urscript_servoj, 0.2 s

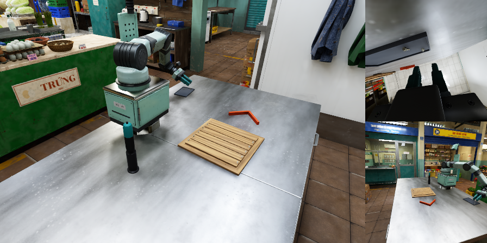R joints -104 83 18 59 -78 85 -28, -37 552 56, 86 13 -49, -8 99 11, 25. Camera 711 -725 649, -45 72 -53, 84 54 2
servoj([-1.8142, 1.4554, 0.3089, 1.0320, -1.3537, 1.4825, -0.4852])
rq_move(187)

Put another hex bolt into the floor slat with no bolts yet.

servoj([-1.8076, 1.4936, 0.3368, 1.0028, -1.4074, 1.5008, -0.4756])
